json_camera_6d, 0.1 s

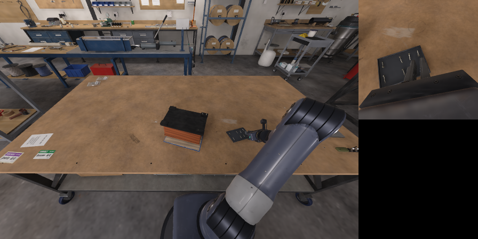R 482 91 835, -3 -3 100, 97 -23 3, 12. Base. Head 0 45. Camera 698, 0 -70 -71
{"arm": {"position": [0.482, 0.091, 0.835], "rotation": [-0.225, -0.974, -0.036, 0.974, -0.226, 0.027], "gripper": 0.012}, "base": [0.000, 0.000, 0.000], "head": [-0.001, 0.792]}

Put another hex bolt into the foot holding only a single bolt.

{"arm": {"position": [0.482, 0.089, 0.837], "rotation": [-0.225, -0.974, -0.036, 0.974, -0.226, 0.027], "gripper": 0.012}, "base": [0.000, 0.000, 0.000], "head": [0.000, 0.792]}
